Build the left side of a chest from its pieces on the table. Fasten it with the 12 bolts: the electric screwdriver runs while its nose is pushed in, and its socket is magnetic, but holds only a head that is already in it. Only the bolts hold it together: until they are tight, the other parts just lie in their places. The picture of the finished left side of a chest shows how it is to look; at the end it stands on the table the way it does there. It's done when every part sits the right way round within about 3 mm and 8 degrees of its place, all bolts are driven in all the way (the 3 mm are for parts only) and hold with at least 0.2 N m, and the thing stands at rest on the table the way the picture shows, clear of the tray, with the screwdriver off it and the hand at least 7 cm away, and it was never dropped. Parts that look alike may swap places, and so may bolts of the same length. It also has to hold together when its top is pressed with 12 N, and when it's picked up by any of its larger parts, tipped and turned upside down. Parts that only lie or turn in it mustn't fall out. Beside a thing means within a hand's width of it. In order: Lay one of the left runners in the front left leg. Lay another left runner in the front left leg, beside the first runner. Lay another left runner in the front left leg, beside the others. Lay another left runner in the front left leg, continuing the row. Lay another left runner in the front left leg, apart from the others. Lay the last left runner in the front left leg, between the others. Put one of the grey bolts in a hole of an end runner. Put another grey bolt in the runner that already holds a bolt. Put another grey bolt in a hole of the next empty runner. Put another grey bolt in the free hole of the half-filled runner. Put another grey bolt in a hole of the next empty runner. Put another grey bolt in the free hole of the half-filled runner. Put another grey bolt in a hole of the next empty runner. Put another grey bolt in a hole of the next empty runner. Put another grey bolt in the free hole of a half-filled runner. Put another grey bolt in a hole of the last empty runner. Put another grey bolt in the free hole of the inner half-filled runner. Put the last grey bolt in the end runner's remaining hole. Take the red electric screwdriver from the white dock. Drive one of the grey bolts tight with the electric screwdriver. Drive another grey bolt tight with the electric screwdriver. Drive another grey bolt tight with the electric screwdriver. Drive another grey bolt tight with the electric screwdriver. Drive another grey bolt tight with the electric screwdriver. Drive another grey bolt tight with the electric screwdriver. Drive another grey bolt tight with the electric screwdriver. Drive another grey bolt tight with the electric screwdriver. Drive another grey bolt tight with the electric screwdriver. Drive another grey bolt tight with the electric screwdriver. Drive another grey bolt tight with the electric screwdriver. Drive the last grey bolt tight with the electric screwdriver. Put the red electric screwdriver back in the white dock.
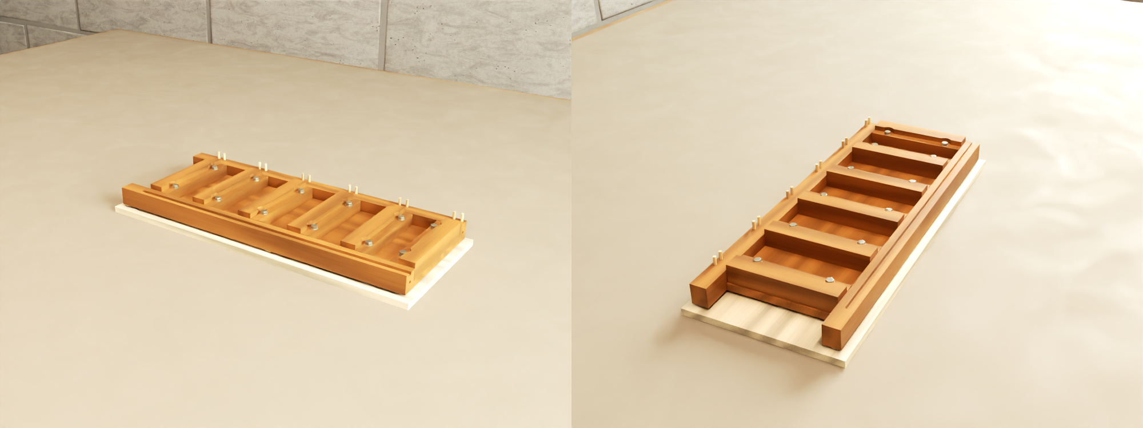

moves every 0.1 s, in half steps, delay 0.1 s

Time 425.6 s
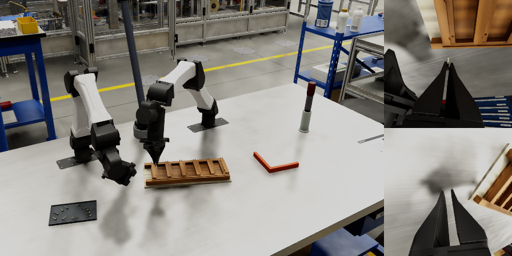C528 R439712530532589531543457579011 L480707546502597475599495487006

R439510408465450505500 L497514494
R438508410467450509500
R436506409469450510500
R437502412473450512500
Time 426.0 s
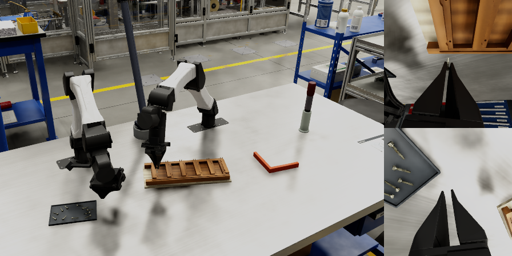C528 R427714511519597518513480597011 L480707545501596473599495488006

R437496416475450516500
R443492426480454516500
R455492442483464513500
R468494459490476510500
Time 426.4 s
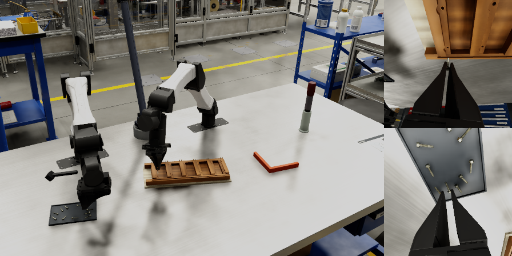C528 R416712497506600507484494599011 L480707545501596472599495488006

R483498477494486506500
hold
hold
R497500496
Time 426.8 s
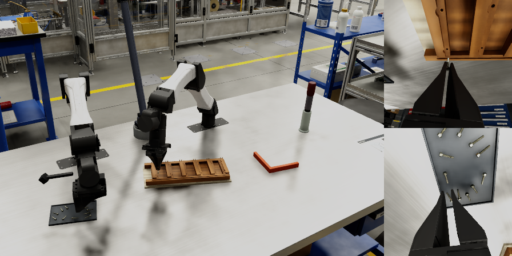C528 R414712495504600505478496598011 L480707545501596473599495488006

hold
hold
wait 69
R497502498500500500500
R497508501 L497508501
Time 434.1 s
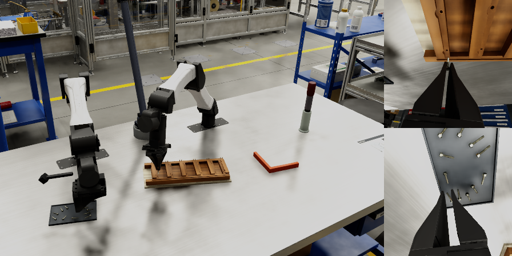C528 R414712495504600505478496598011 L480707545502596473599495488006

R496516503502500501500 L496510500503500502500
R491526504 L494514499
R489528503 L490516501503502502500
R492526502 L496516500503500502500
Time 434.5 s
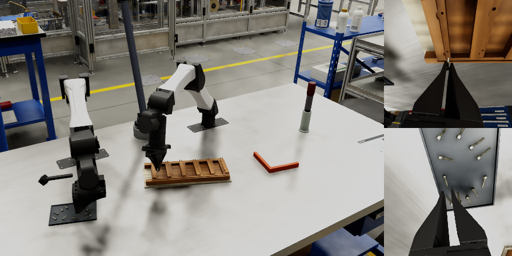C528 R413715495504600505478496598011 L479709546501597475599496487006

R496524500 L496516500503500502500
R497520501 L496518500
R497518501
R498514499 L497508501499500502500
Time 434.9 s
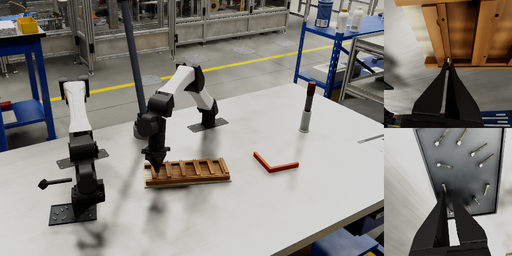C528 R413718495504600505478496598011 L479710546500597476599496487006

R498514499 L497506505
R499510502 L500506509501500498500
L499506511
R495508502502502501500 L498506512
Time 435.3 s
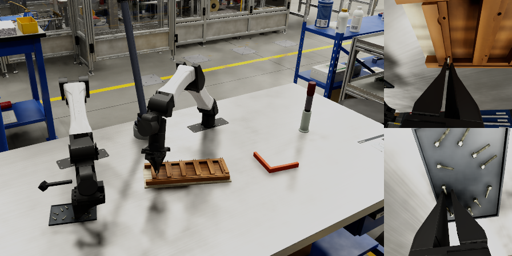C528 R413719495504600505478496598011 L479710546500596474599496487006

L498506515
L497506517
R499508502 L496506519
L497506517
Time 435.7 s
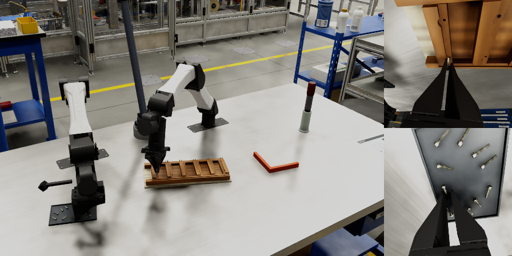C528 R413719495504600505479496598011 L478710546500596473599496487006

hold
L503506511
L505508507
L503510506507500499500
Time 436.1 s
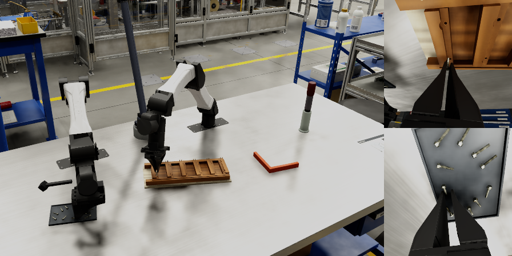C528 R413719495504600505479496598011 L479711547500596473599496487006

L503512504
L504510500
L505510498
L505512496
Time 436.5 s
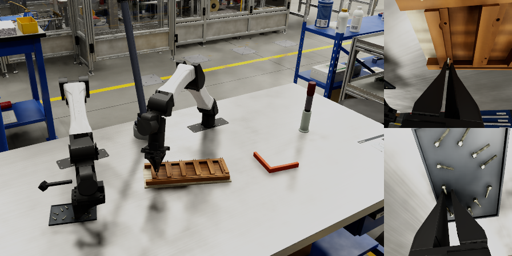C528 R413719495504600505479496598011 L479711547500597475599497487006

L503510495
L503510495
L502510497
L498512499
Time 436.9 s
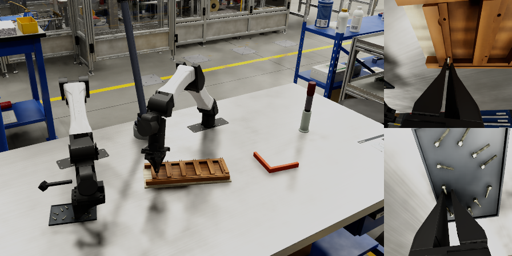C528 R413719495504600505479496598011 L479711545500597475599496487006

L497512501500500500500
L500510504
L500512509
L500512509
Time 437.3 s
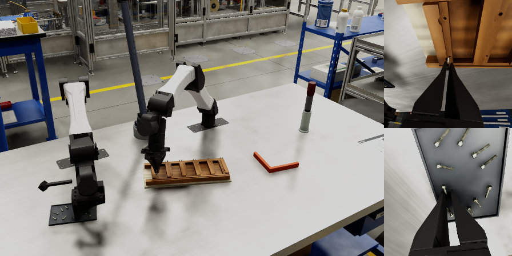C528 R413719495504600505479496598011 L478710545500596474599497487006

hold
L500512509
hold
hold
L500512509
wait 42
R499508502502500501497
R499504502500500500500 L502508505
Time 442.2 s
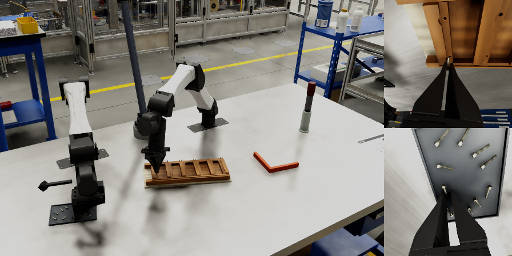C528 R413719495503600506478495597006 L478711546500596473599497487006

R501498498498500499497 L504506505
R503498499500500500500 L503506506
L505508507504500497500
L503506511
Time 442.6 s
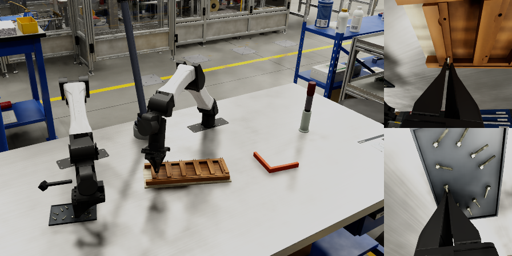C528 R413719495503600506478495598002 L479711546500596474599497487006

L499504513
L504504514
L504504514503500499500
L503504515
L502504517
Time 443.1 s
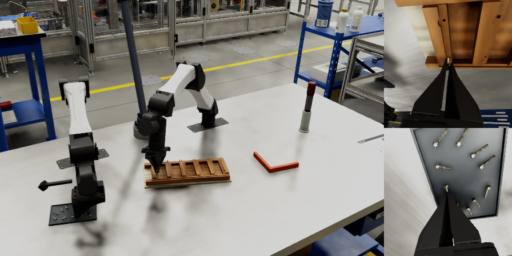C528 R413719495503600506478495598002 L479711547499596473599497487006

hold
L501500514
L502500513505500498500
L504502509
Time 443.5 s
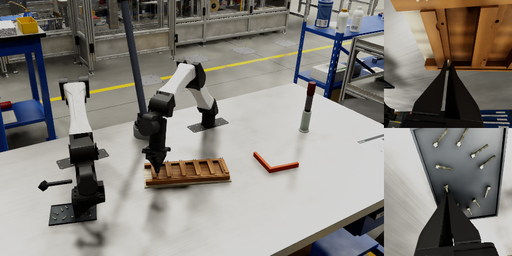C528 R413719495503600506478495598002 L479712547500596473599497487006

L503502506
L503506506
L503506504
L503506502505500498500
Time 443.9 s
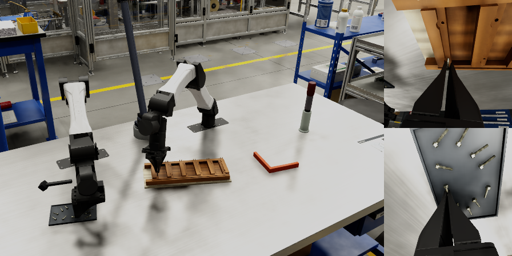C528 R413719495503600506478495598002 L479711547500597474599497487006

L503506499
L504506497
L504504497
L502504497
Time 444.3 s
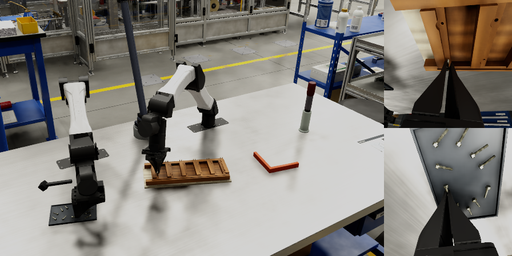C528 R413719495503600506478495598002 L480712546501597476599496487006

L499506497
L498508499
L500504500500500500500
L499502502
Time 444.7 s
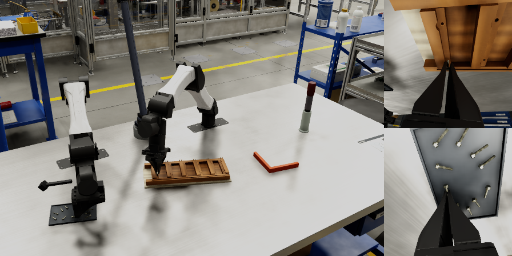C528 R413719495503600506478495598002 L479712546501597475599496487006

L498504503500500500500
L498504503
L498502503
hold
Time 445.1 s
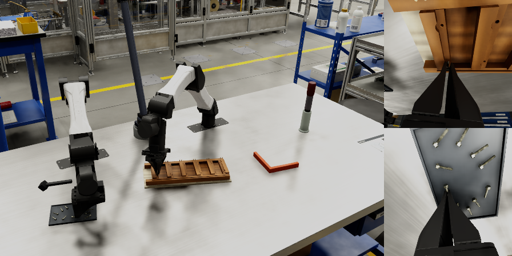C528 R413719495503600506478495598002 L479712547501597475599496487006

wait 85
R501494498 L499502502
R501488498 L499506502500500500507
R504476500498502499500 L496510503
R510466503497506496500 L499510502500500500514
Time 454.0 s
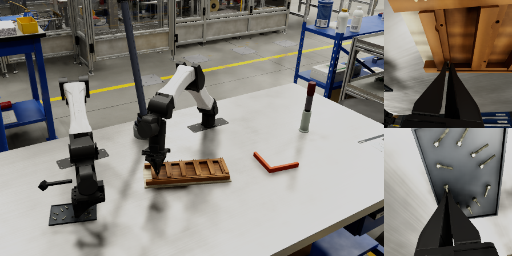C528 R413718495503600506478495598002 L479712547500597476599496487006

R521464516501516494500 L499510502500500500504
R534468533503528490500 L494512503503500499495
R551482556510540487500 L498506503
R562494574513550485500 L500496504503500499503
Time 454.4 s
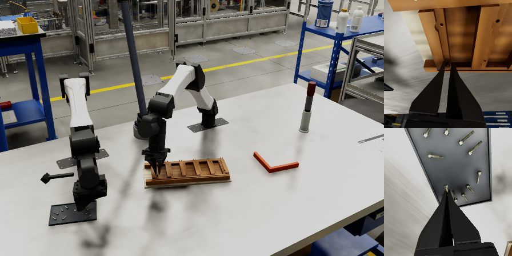C528 R418713500509599506492494600002 L479712546501597475599496487010

R566500586520556484500 L498476503500500500500
R568498591524558486500 L494456506497502501500
R567494588526556487500 L485436514490504501500
R564490586527554488500 L477426528484508500500
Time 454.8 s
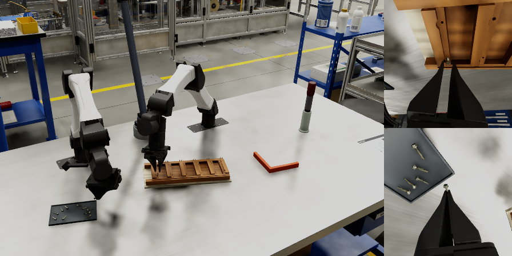C528 R431713516523596514528479594002 L479708548501597475599496486013

R564486586531554490500 L473420547478510499500
R567482588533554494500 L475422564473512499500
R565480587537552496500 L485436579473512499504
R560478589540552498500 L493450586475512500500
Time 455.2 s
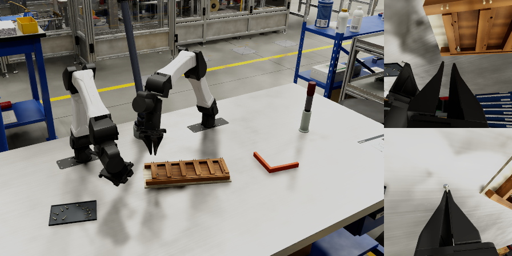C528 R442711531534591523555461574002 L474694555498592461598494480013

R556474589543550501500 L501466592475510500500
R553470589545550502500 L507474598474510501500
R549468585547548506500 L515484596475510504500
R544464585552548509500 L520494587475508504500
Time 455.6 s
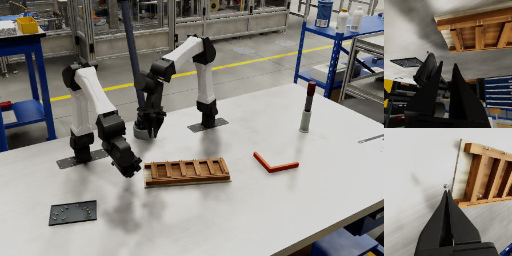C528 R453706549543583535575445537002 L473686572492583445596491472017

R540462580553544512500 L517510560480504503503
R538460579554542514500 L511522534487502502500
R534460574555540520500 L506524510495500502495
R528460569556538522500 L503518499
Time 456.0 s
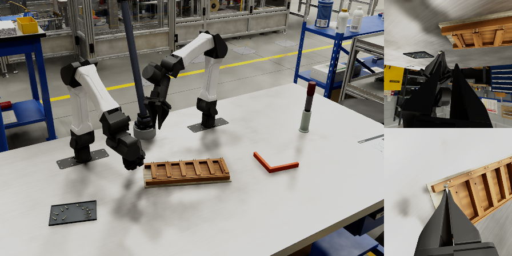C528 R462698567550570551585449486002 L475688585486574434594489468019

R520462562553534523500 L497506494
R517464555552528522500
R513472542542522519500
R508482527529514514500
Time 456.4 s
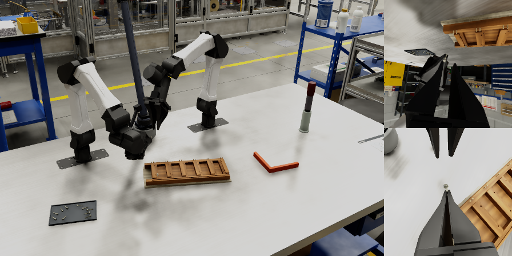C528 R466691579552557563585475453002 L476691585487575435594489468015

R504490514514508508500
R503494506
hold
R501498503501500498500
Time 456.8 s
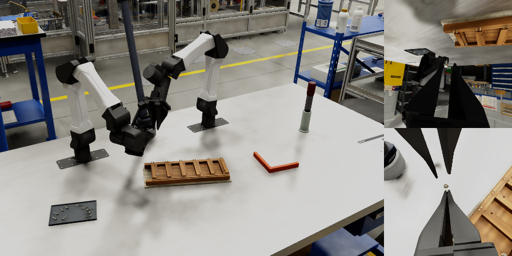C528 R467689581552554565583484447002 L476691585487575435594489468015

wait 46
L496488491
hold
hold
hold
hold
hold
hold
hold
hold
hold
hold
hold
hold
hold
hold
hold
hold
hold
hold
L495488488
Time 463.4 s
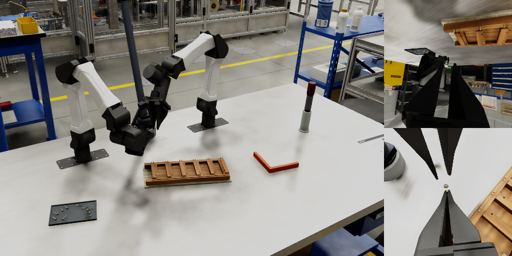C528 R467689581553554566583484446002 L476691585487575435594489468015

L494486485499498502500
L496492486500496500500
L498498487
L498504487
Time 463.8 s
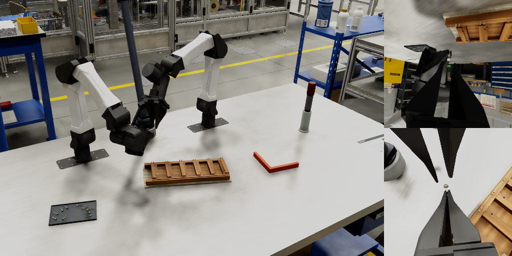C528 R467689581553554566583484447002 L475689583487574434595490470015

L496504486502498501500
L495508488
L498510492
L498510495
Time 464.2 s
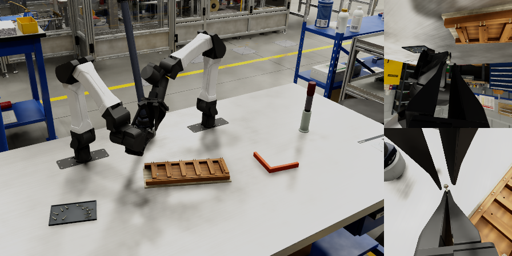C528 R467689581553554566583484447002 L474690581487574434595490471015

L501508498
hold
hold
L500504500501500498495
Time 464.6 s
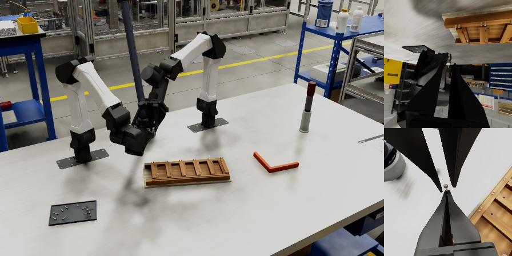C528 R467689581553554566583484446002 L474691581487574434595490471015

hold
hold
L501502498500500500500
L501504498500500500497
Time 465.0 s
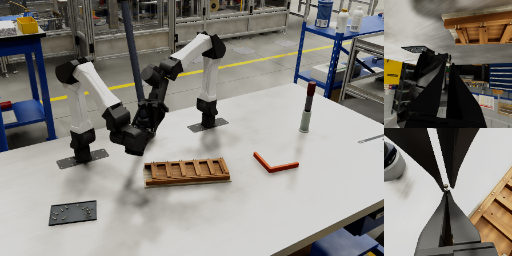C528 R467689581553554566583484447002 L474691581487574434595490471010

hold
L500504500500500500497
hold
hold
L501504498501500498504
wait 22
R500498500501500498504 L499500497500500500500
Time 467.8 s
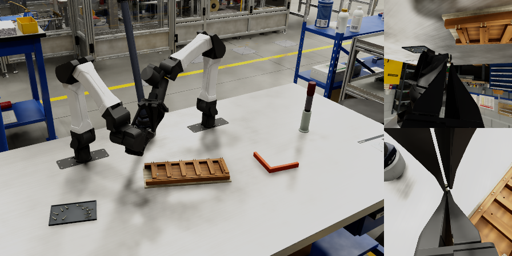C528 R467689581553554566583484446002 L474691581487574434595490471006

R500498500500500500500 L497492494499500502500
R501498503500500500506 L493490492497500501500
L493490492
R501498498500500500504
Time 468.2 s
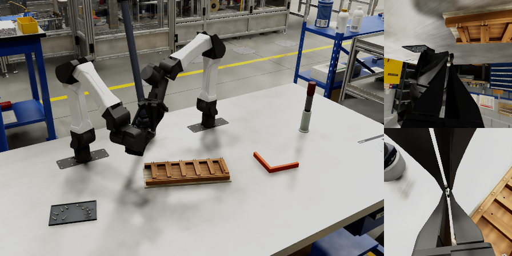C528 R467689581553554566583485446006 L473690580487574434595490471006

R499496497
R495494493 L498498495500498500500
R491490483498500499500 L498498492
R486492467491502500500 L498500492502500501500
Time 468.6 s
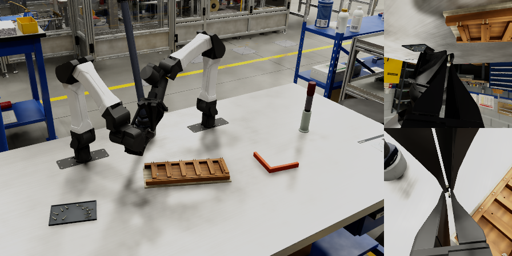C528 R466688580552554566583485446009 L473690580487574434595491471006

R485502450482502499500
R484518431470502499505
R482536414461500501500
R479546403454500504497 L500500488505498498500
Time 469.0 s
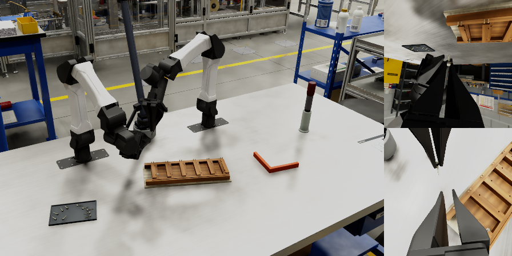C528 R463691567554565553582474449014 L473690579487574434595491471006

R470548398452500507500 L496502470516494495500
R462546396453500510500 L496508450529490493500
R456542395456500512500 L500520431543484492500
R452538397460498514500 L510536425552480493500
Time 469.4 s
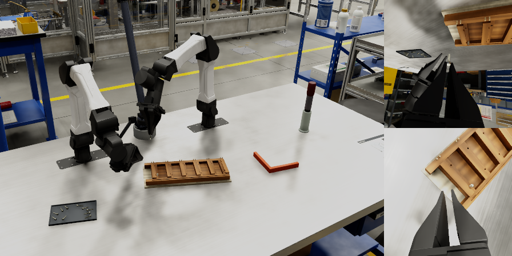C528 R456700547550581530584464458011 L472691570494585447597491476006

R450532398461498517500 L519554430558476496500
R443528401462500518500 L526562450552478497500
R438524403466500520500 L526560471538484498500
R429522405468500524500 L518546485523490499500
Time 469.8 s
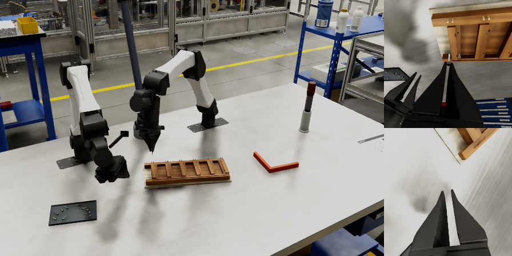C528 R445706528539592508588466467011 L476702559503598478599494487006

R426520408470500524500 L508530491
R421518412472500525500 L498520492
R415516415474500526500
R411512418476500526500 L501514498
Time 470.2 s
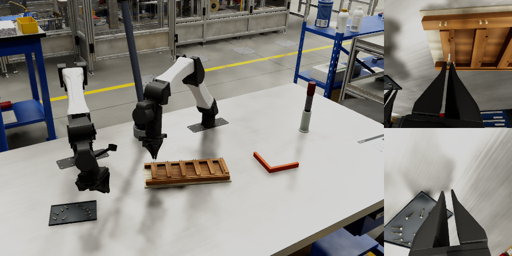C528 R430709511522597490593476473011 L477704558503598481599494489006

R408510423480500528500
R405506428482502529500
R406504438483502530500
R418500449486502524500
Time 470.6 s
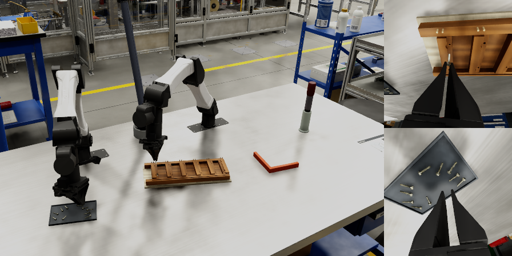C528 R414711499506598479596489474011 L477705558504598482599494489006

R438500463489502519500
R460500477493502512500
R480500486
hold
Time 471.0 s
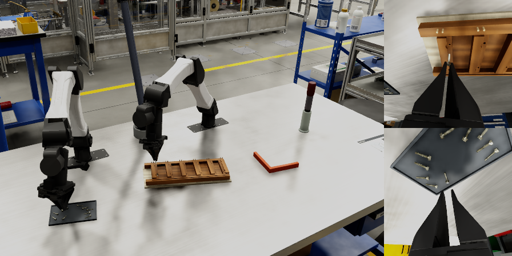C528 R403711493495596474596498473011 L477705558504598482599494489006

R497500494
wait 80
R499502497496500503500 L497510501
R501504498492500502500 L496512500503502502500
R501510503486500504500 L498516499
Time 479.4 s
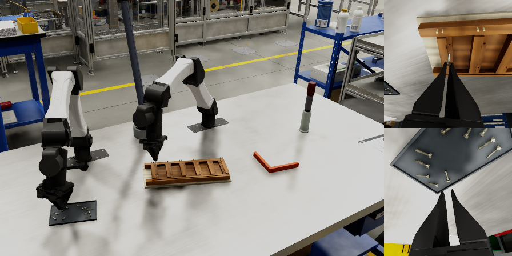C528 R403711493494596472596498473011 L477706558503598482599494489006

R504518505481500505500 L497518501503502502500
R507522504478500506500 L499518502503502502500
R505524503478500506500 L499520502503502502500
R503520504482500504500 L499520502503502502500
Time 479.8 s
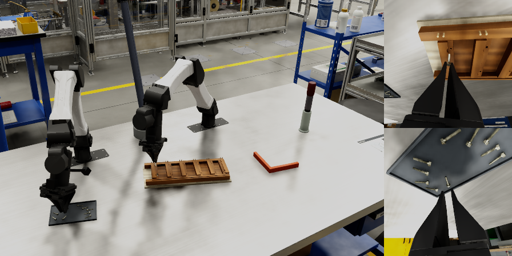C528 R404715494491592461597498474011 L477708558502599484599496487006

R501516503 L500518500
R499512502495500502500 L500512500
R500510500497500501497 L499506502
R501512503 L499506502500500500500
